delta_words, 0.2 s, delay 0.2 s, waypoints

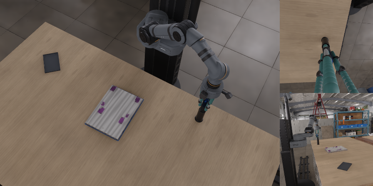R 360 1320 767, 0 100 -1, -25 1 97, 30. Base. Camera 1475, 1 84 54, 100 -2 0

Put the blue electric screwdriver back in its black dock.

R down 2 tipaway 0 close 21 B500500500
